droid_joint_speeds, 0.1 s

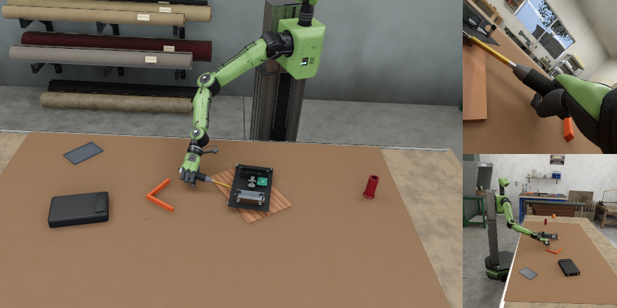R joints -12 62 68 -15 64, 447 -685 765, 30 -35 -89, 80 -41 43, 0, tips 35 64 103, 20 38 68, 5 37 67, -10 34 61. Torso joints 630. Base. Camera 1746 -1043 1953, -74 31 -60, 36 93 4

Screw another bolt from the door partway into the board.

[-0.02, 0.02, 0.01, 0.00, 0.02, 1.00, 0.000, 0.000, 0.000, 0.000, 0.000, 0.000, 0.000, 0.000, 0.000, 0.000, 0.000, 0.000, 0.000, 0.000, 0.000, 0.00]
